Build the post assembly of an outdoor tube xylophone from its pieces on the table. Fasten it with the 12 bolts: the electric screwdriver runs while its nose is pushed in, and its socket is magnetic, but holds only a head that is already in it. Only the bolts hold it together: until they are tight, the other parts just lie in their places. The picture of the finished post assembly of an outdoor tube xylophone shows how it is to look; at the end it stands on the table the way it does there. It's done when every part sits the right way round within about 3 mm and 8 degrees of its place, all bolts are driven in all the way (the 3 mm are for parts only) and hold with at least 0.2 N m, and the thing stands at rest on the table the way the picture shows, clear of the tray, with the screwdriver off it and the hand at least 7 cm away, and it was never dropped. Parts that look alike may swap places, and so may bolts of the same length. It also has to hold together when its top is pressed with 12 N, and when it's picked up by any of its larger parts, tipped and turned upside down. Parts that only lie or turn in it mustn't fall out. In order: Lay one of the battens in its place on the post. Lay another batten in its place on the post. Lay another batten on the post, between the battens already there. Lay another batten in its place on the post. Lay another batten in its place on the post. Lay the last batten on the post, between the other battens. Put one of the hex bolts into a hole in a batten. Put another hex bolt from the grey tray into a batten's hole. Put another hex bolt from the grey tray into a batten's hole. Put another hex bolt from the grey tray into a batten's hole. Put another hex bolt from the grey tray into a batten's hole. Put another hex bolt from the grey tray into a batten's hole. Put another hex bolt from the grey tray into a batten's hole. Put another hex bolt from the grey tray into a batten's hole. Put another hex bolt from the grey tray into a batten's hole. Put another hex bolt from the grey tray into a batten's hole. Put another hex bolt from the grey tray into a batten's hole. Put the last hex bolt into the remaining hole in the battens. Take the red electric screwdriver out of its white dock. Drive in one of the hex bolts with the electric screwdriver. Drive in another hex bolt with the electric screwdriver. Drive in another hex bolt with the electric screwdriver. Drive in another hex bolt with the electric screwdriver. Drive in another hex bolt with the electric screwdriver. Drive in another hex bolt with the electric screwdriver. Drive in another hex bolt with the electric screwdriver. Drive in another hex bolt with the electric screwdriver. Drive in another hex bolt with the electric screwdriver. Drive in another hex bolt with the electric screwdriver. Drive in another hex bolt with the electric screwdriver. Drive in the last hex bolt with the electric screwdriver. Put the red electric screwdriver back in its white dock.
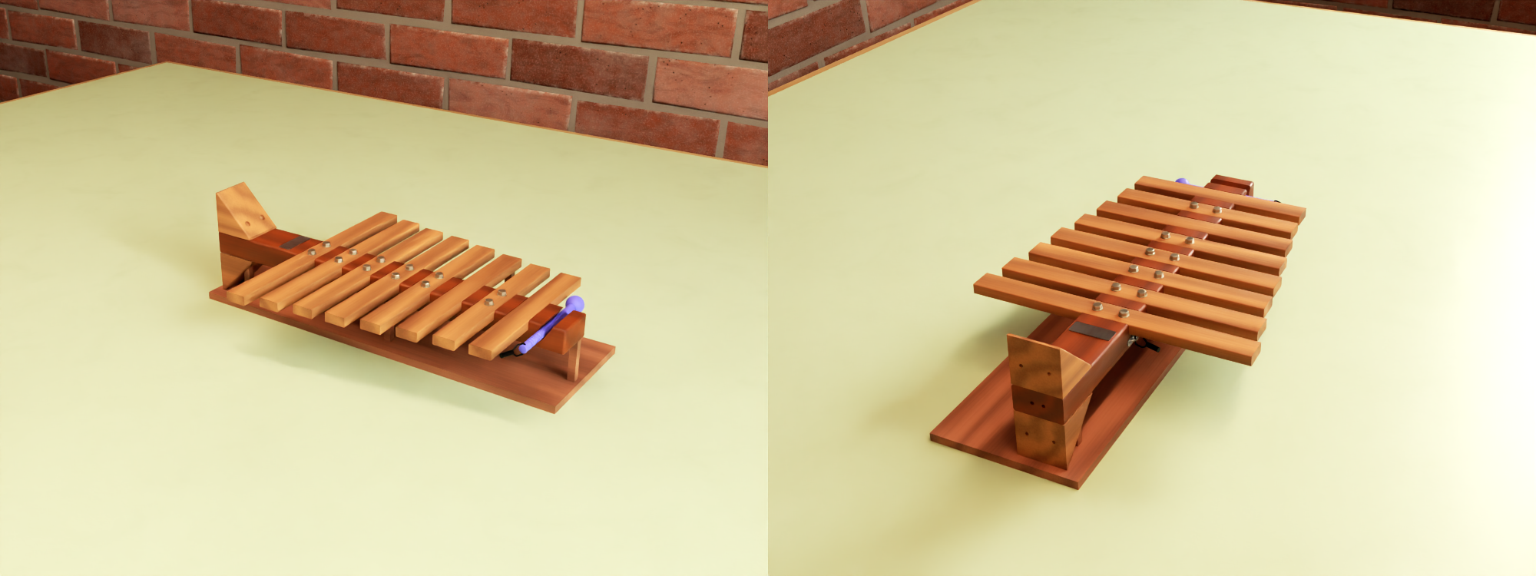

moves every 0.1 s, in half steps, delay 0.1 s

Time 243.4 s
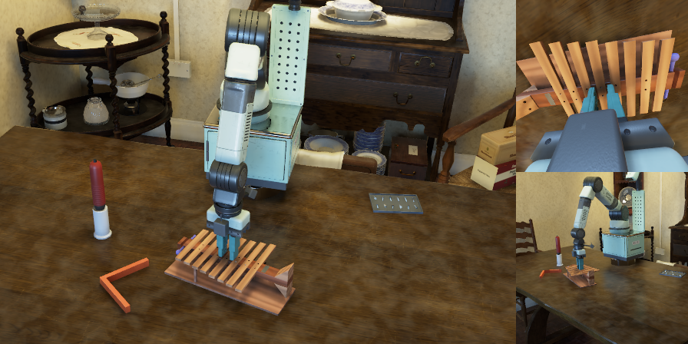C531 R496753567501600499410502543021e504621602

R503480508500500500539
R505472509
R506468511
R506472513
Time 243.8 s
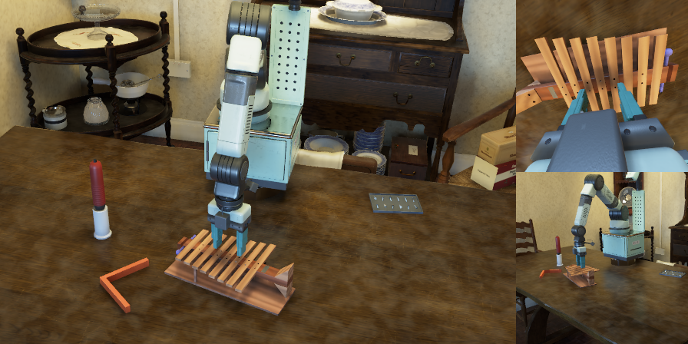C531 R497748568501600499410502543060e504618605

R506482511
R505490507
R501496504
hold
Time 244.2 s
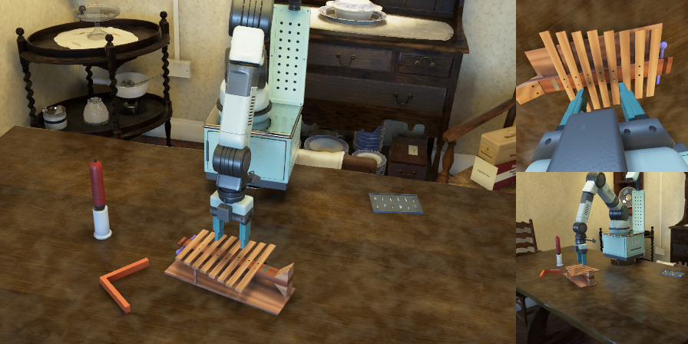C531 R498745570501600499410502543060e505614608

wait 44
R503496501500500500505
R506490504
R519482512500498500508
R538474525500494500500
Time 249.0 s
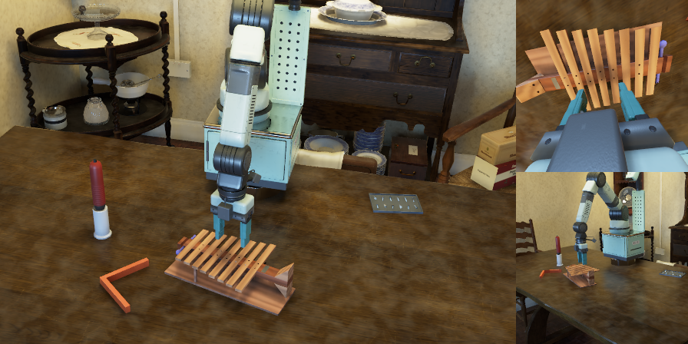C531 R498744571501600499410502543062e506613608

R562472538500490500504
R578476549501490502500
R587482555501488502504
R585488555501488502500
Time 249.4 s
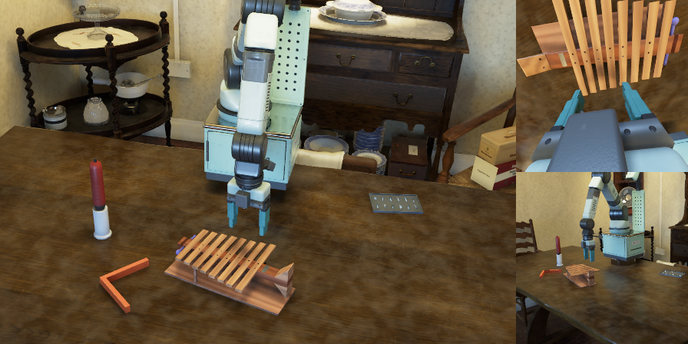C531 R510738578501600499408501538072e514607615

R588492558500490500504
R593494561500490500500
R590496558502490499504
R594500556502490499500
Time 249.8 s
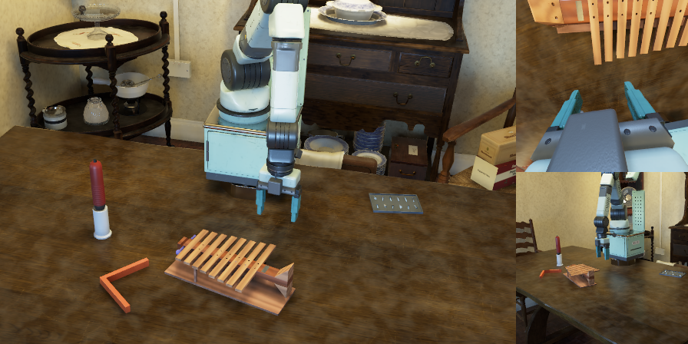C531 R529736590500600499405501531080e525603623

R589502556500490500503
R589502556500490500500
R589504556500492500504
R589508556500492500500
